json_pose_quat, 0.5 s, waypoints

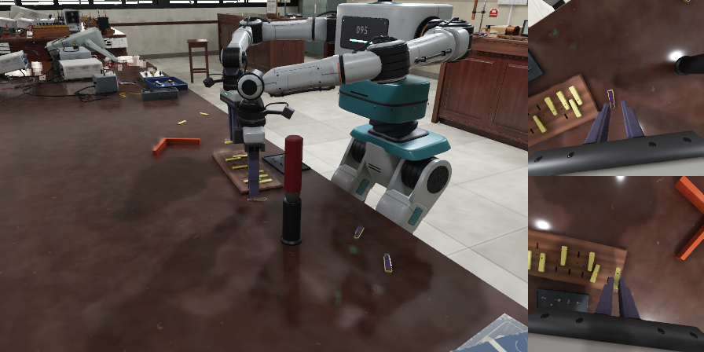R 492 -179 57, 0 0 -100, -6 -100 0, 12. L 597 155 44, 0 0 -100, 39 92 0, 27. Base. Camera 1022 988 489, -44 -80 -40, -88 48 0
{"right": {"position": [0.492, -0.179, 0.057], "rotation": [0.000, -1.000, 0.030, 0.001], "gripper": 0.012}, "left": {"position": [0.597, 0.155, 0.044], "rotation": [0.000, -0.200, -0.980, -0.001], "gripper": 0.027}, "base": [0.000, 0.000, 0.000]}

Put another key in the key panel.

{"right": {"position": [0.487, -0.150, 0.034], "rotation": [0.000, -0.999, 0.054, 0.002], "gripper": 0.000}, "left": {"position": [0.597, 0.155, 0.045]}}
